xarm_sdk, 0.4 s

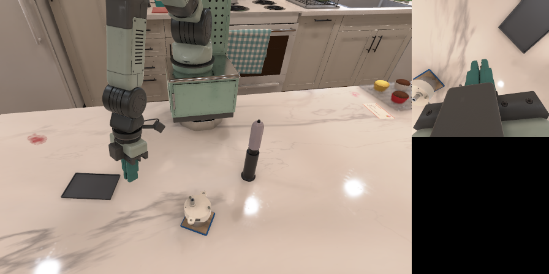R 383 -261 99, 12 -11 -99, -78 -62 -2, 6. Camera 847 -150 596, -76 16 -63, 19 98 2
arm.set_servo_cartesian([382.7, -260.9, 99.0, -178.6, -9.5, -51.6])
arm.set_gripper_position(55)

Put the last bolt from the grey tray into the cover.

arm.set_servo_cartesian([417.8, -221.6, 107.6, -177.7, 4.5, -62.1])
arm.set_gripper_position(1)
